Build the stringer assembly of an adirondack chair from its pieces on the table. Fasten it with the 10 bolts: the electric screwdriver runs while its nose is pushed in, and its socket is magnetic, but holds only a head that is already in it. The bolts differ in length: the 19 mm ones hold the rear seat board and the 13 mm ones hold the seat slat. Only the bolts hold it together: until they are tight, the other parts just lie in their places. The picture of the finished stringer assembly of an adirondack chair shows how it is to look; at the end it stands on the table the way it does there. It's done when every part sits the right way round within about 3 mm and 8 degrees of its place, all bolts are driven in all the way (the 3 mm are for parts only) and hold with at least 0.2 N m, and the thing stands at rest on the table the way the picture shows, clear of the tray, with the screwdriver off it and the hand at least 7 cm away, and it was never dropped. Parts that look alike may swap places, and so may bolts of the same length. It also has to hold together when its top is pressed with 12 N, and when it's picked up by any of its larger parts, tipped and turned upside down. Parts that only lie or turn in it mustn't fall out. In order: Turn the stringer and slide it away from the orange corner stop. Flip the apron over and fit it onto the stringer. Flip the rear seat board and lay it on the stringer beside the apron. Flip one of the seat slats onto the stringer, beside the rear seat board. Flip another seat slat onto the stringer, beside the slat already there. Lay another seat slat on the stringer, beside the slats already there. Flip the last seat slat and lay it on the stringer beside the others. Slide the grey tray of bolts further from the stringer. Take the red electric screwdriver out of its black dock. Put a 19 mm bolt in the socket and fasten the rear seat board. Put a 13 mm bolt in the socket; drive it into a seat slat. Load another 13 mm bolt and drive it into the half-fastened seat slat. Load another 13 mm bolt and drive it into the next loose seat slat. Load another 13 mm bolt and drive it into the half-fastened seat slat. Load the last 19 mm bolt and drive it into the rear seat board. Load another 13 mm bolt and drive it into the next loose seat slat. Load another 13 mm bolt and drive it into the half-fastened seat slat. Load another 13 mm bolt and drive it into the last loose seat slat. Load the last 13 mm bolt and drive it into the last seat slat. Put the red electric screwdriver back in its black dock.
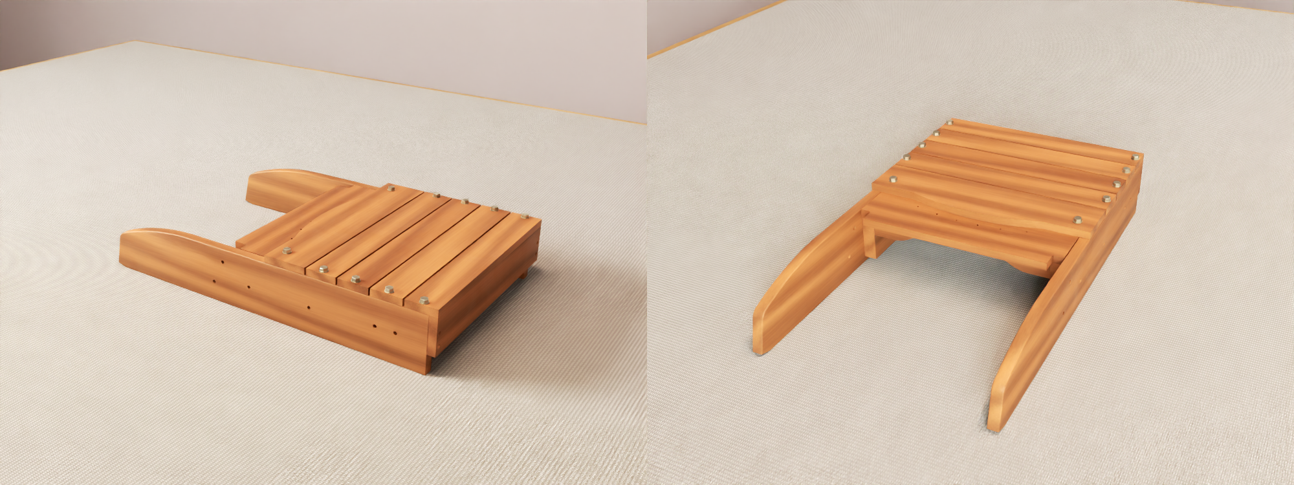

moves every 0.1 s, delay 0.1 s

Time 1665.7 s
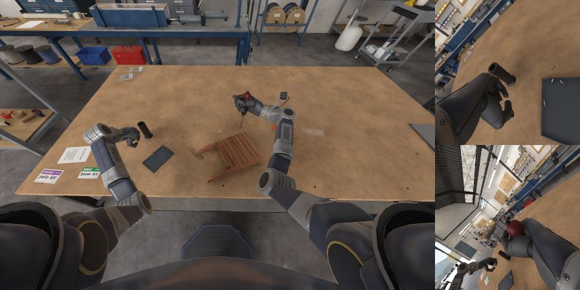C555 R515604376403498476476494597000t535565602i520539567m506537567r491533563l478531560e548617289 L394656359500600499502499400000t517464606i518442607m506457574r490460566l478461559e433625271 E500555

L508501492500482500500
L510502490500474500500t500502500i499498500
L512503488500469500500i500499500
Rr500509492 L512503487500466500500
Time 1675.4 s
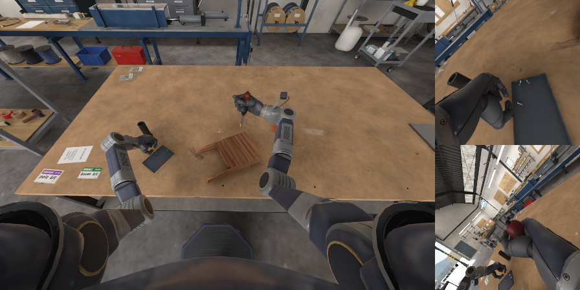C555 R515604376403498476476494597000t535565602i520539567m505537567r491533563l478531560e548617289 L410670358508600497467499406001t518465606i519441608m506456574r490460566l479461559e433626270 E500555

L497498503499529499500
L498498502499523499500
L499498501500516499500
L500499500500509500500
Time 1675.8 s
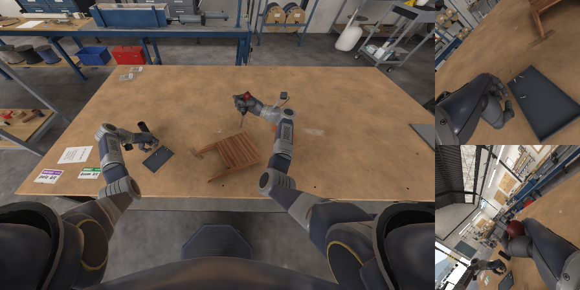C555 R515604376403498476476494597000t534565602i520539567m505537567r490533563l478531560e548617289 L409670359507599492430499429001t518465606i519441608m506456574r490460566l479461559e423616281 E500555

L500499499500504500500
hold
Rr499509492
Ri501507489 L501499499
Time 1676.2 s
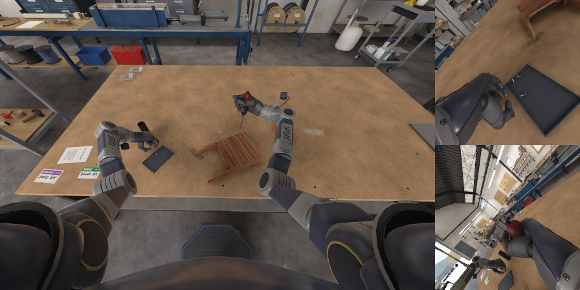C555 R515604376403498476476494597000t534565602i520539567m505537567r490533563l478531560e548617289 L408670359507599491424500435001t518465606i519441608m506456574r490460566l479461559e421613284 E500555

hold
hold
Rr500509492
hold
hold
Rm501506491
hold
Rt499502499
hold
Rm500506491
Rr499509491
hold
Ri502507488
Rr498509492
Rt499503498m499506491l500511487
hold
hold
Ri501507489
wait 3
Rr499509492
Ri500507489
hold
L502500497500501500500
L505501494500502500500
Rl499510487 L509503491500505500500
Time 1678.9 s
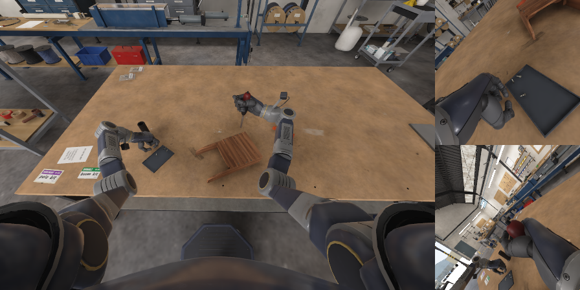C555 R515604376403498476476494597000t534565602i520539567m505537567r491533563l478531560e548617289 L409671359507599491423500436001t518465606i519441608m506456574r490460566l479461559e421613284 E500555

Rm500506490 L512505488500507500500
L511507488501507500500
Rr500509492 L508509490500505500500
Rt500504497 L505508494500503500500
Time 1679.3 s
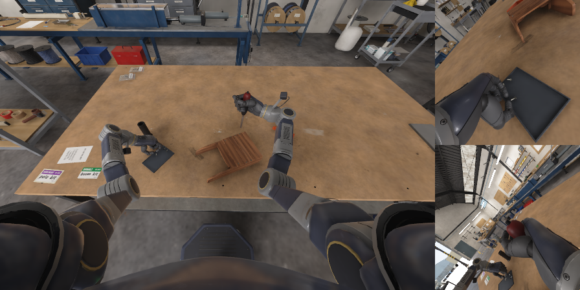C555 R515604376403498476476494597000t534565602i520539567m505537567r491533563l478531560e548617289 L413674355506599491418500443001t518465606i519441608m506456574r490460566l479461559e423616281 E500555

Ri501507489 L503506497
L501504499
Rm501506491 L500503498t499500500
Rt499503498 L500503498t499500501
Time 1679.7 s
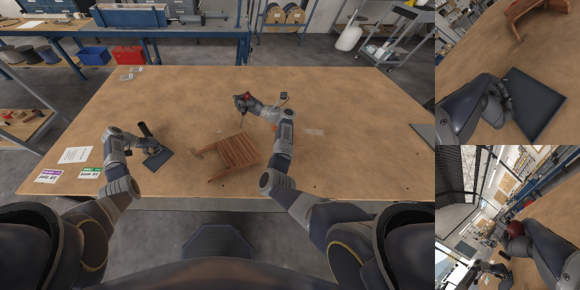C555 R515604376403498476476494597000t535566601i520539567m505537567r491533563l478531560e548617289 L414676354506599491417500445001t518465606i519442607m506456574r490460566l479461559e424617281 E500555

Rr499509492 Li499500501
hold
Rm500506491
Li499499501
Li500500501
Rr498509492l500511487 Lt500498499i500503499m500500499r500500498l500500499
Rm499506491 Lt501495498i501505498m500500497r500500497l500500497
hold
Lm500500497r500500497
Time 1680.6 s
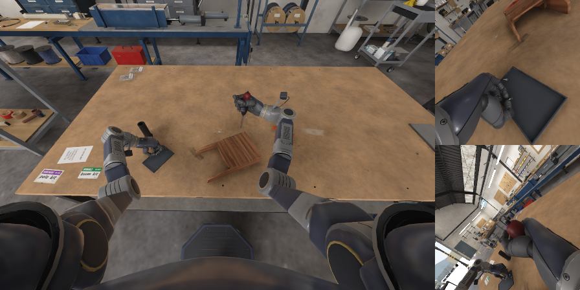C555 R514604376403498476476494597000t535566601i520539567m505537567r490533563l478531560e548617289 L414676354506599491417500445000t518462605i519445606m506456572r491460564l479461558e423617281 E500555

Rt499503499 Li500502500m500500497r500500497l501499498
Lt500497500m500500497l501499498
Li500502500m500500497r500500497l501499498
Lt500496499m500500497l500500498
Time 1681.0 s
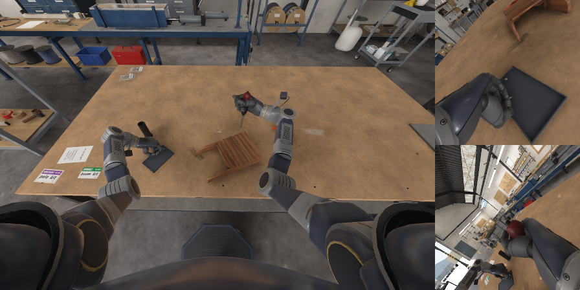C555 R515604376403498476476494597000t535565602i520539567m505537567r490533563l478531560e548617289 L414676354506599491417500445000t518461605i519447606m506456568r491460561l479460555e424617281 E500555

Rr499509492 Lm500500497r499500497l500500498
Li500502500m500500497l500500498
Rm500506491 Lm500500497r500499498l500499498
Li500503499m500499498
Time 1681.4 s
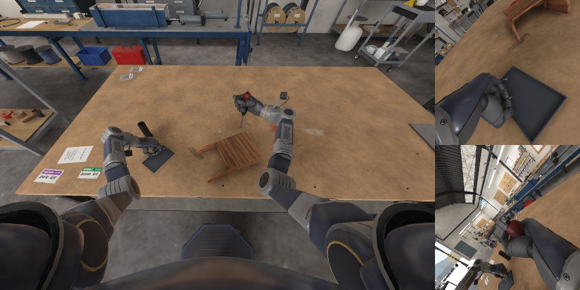C555 R515604376403498476476494597000t535565602i520539567m505537567r491533563l478531560e548617289 L414676354506599491417500445000t518461605i519447606m506456565r490460558l479460553e424617281 E500555

Rt499503497 Lt500496499m500499498r500499499l500499499
L501500499r499499499
L501497499
Rt499503498 L501494499r500499499
L501491498t500496498r500498499
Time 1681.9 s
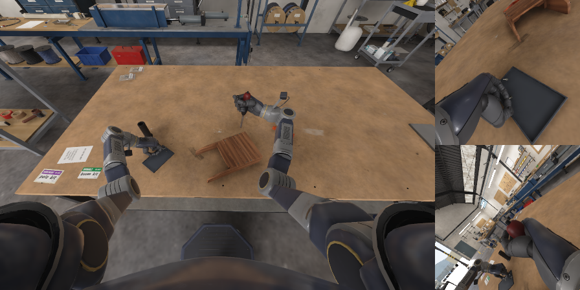C555 R515604376403498476476494597000t535565601i520539567m505537567r491533563l478531560e548617289 L414676354506599491417500445000t518460605i519447607m506455562r490458557l478458551e424617281 E500555

Rr500509492 L500491498
L500494499
Rl499510488
hold
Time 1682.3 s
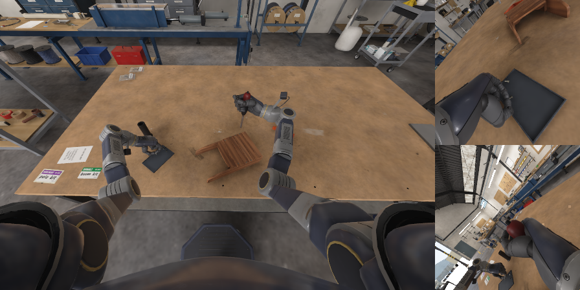C555 R515604376403498476476494597000t535565601i520539567m505537567r491533563l478531560e548617289 L414673354506599491417500445000t518460606i519447607m506455562r490457556l478458551e424617280 E500555

Rt499503499
hold
Rr499509492 Lm500500501e504499504
hold
Rm501506491 L501496498500499500500
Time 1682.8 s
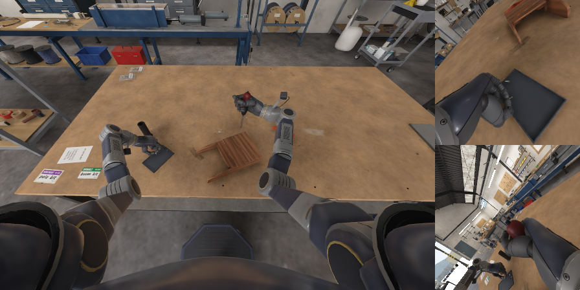C555 R515604376403498476476494597000t535565602i520539567m505537567r491533563l478531560e548617289 L414673354506599491417500445000t518460606i519447607m506455562r490457556l478458551e425617281 E500555

L500493498500497501500
L500489499500494500500
Rr498509492 L501485498500492500500
Ri501508490 L502481498500491500500
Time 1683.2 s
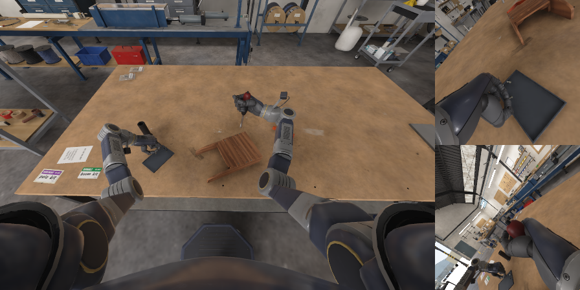C555 R515604376403498476476494597000t535565602i520539567m506537567r491533563l478531560e548617289 L414670354506599491419500441000t518460606i519447607m506455563r490457556l478458551e426618280 E500555

Rm500506491 L503479499499489499500
L504477499498487497500
Rt499503497 L504475498497487496500
Rm499506491 L504476498495487494500
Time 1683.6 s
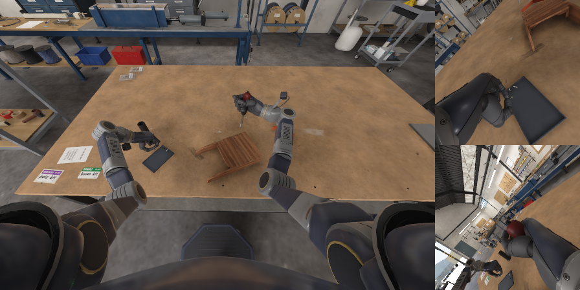C555 R515604376403498476476494597000t535565602i520539567m506537567r490533563l478531560e548617289 L415661354510599491431500428000t518460606i519447607m506455563r490457556l478458551e429621277 E500555

L505478499494487493500
L506481500494488491500
Rr499509491 L507483499493489489500t500496498i501504498
R498498498t499503499i501507489l500510487 L507485499493490487500
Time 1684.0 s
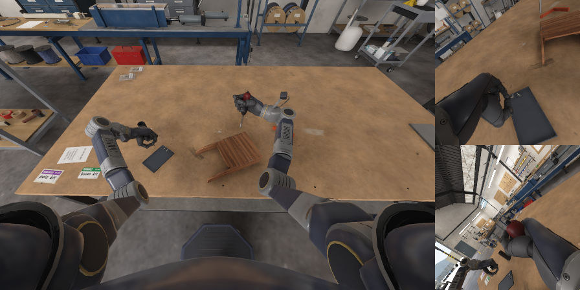C555 R515604376403498476476494597000t535566601i520539567m505537567r490533563l478531560e548617289 L417652354522596486446500416000t518460606i519447607m506455563r490457556l478458551e430621278 E500555

R495497497 L507487499493491486500m500500499
R491495494 L507489499493491486500
R487492492 L509489498493491486500
R481490490 L510490498494491485500
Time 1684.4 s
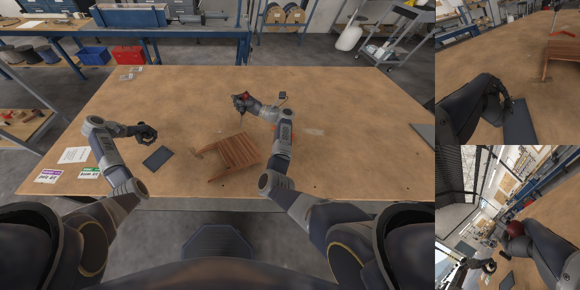C555 R512603375403498476476494597000t535565602i520539567m505537567r491532563l478531560e547617288 L421646353544588481459501409000t518460606i519447607m506455563r490457556l478458551e430619280 E500555

R475488488r500509492 L510491498495491485500
R470486486m500507491 L511491498495491485500
R466484484 L512491497496490485500
R463483482 L513493497497490485500
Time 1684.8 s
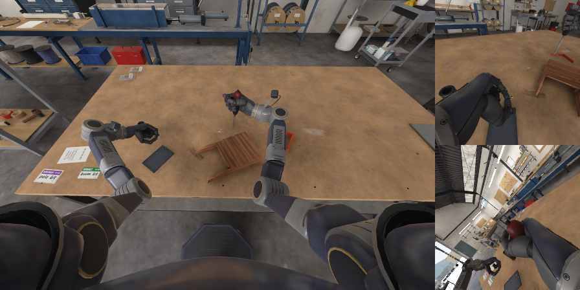C555 R502599370403498476476494597000t535565602i520539567m505537567r491533563l478531560e542620283 L426641353565574482472501404000t518460606i519447607m506455562r490457556l478458551e432620280 E500555

R461482481r499509492 L514493497497491485500
R460482481 L515494497497491484500
R460481481 L516494497498491484500
R461481481 L517495497498492484500
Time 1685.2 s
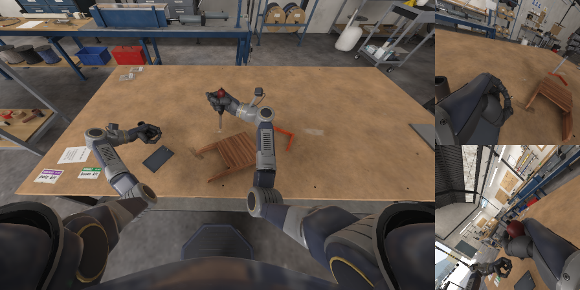C555 R484591363403498476476494597000t535565602i520539567m505537567r491533563l478531560e537623277 L433638353582556490487501401000t518460606i519447607m506455562r490457556l478458551e437624276 E500555

R461481481 L518496498498494484500
R461482481m501506491 L519496498499495483500
R463484482t499503498 L520497497499495482500
R466486485 L522498497500497482500
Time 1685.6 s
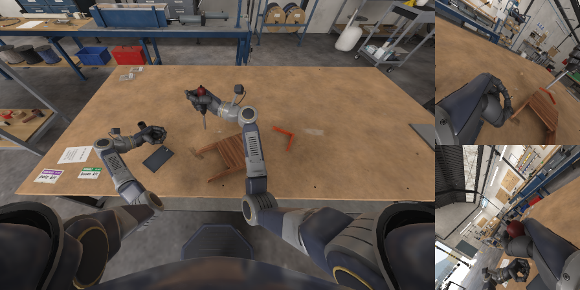C555 R467584355403498476476495597000t535565602i520539567m505537567r491533563l478531560e533624273 L441636353594533498497500400000t518460606i519447607m506455562r490457556l478458551e443627271 E500555

R470489487r498509492 L523498497500498483500
R474493489m500506491 L523498498500499483500
R478496491 L523499498500500483500
R482499493 L521500498500500484500
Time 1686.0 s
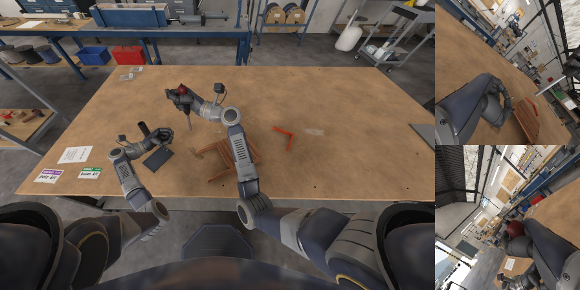C555 R453579349403498476476495597000t535565602i520539567m506537567r491533563l478531560e530623272 L451634352600507501501500400000t518460606i519447607m506455562r490457556l478458551e448629265 E500555

R486502496 L519500498500499487500
R489503497r499509492 L516500498500500489500
R493503498m499506491 L513500498500500491500
R495504498 L510500498500500494500
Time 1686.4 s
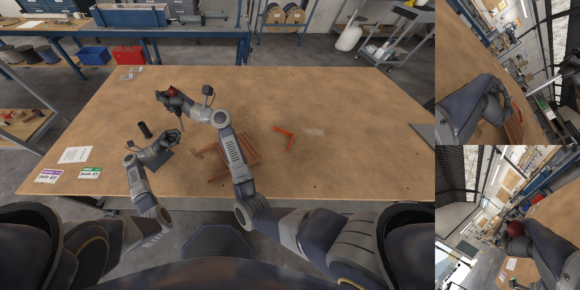C555 R446580347403498476476495597000t535565602i520539567m506537567r490533563l478531560e528623271 L459633352599486501501500400000t518460606i519447607m506455562r490457556l478458551e451631261 E500555

R496503499 L507500499500500496500
R497501499 L503499499
R499500499
hold
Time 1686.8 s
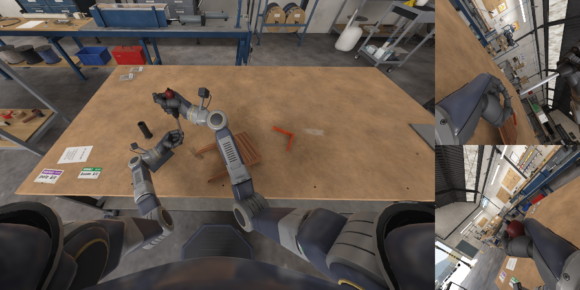C555 R443582347403498476476495597000t535565602i520539567m505537567r491533563l478531560e527623271 L461633352598480501501500400000t518460606i519447607m506455562r490457556l478458551e451631260 E500555

L501499499
Rm500506491
Lt501496498
Lt500495498
Lt501490495i501509495m500500502r500501501
Lt502485490i503513491
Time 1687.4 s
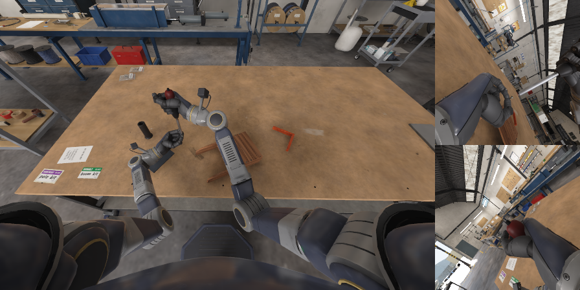C555 R443582347403498476476495597000t535565602i520539567m505537567r491533563l478531560e527623271 L461633352598480501501500400000t518460606i520447607m506455562r490457556l478458551e451631260 E500555

Lt502485490i502514490m500500501
Lt503484489i500514491m500500499r500499499
Ri501507488 Li502515490
Rr500509492
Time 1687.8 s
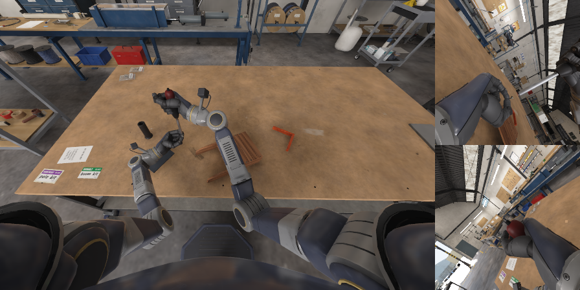C555 R443582347403498476476495597000t535565602i520539567m505537567r491533563l478531560e527623271 L461633352598480501501500400000t517459606i519447608m506455563r490457556l478458551e451631260 E500555

Re508500505 Le496500498
Li503515489
Rr499509492
hold
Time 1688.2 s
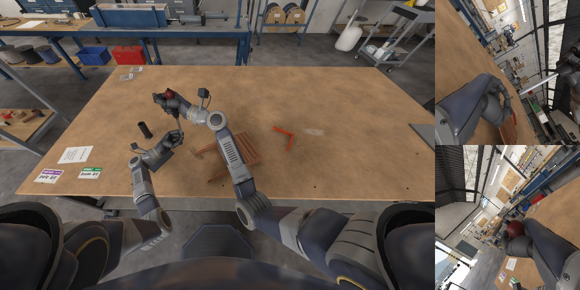C555 R443582347403498476476495597000t535565602i520539567m505537567r491533563l478531560e529623272 L461633352598480501501500400000t517459606i519447608m506455563r490457556l478458551e450631259 E500555

hold
Ri501507489l500511488
hold
hold
Rm501506490
hold
hold
Rr498509492l499510488
Rm500506491
hold
hold
hold
Rt499502498m499506491r499509492
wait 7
Rm500506491
Rt499503499
hold
hold
hold
hold
hold
Rr500509492l500510487
R501500499
R502502499
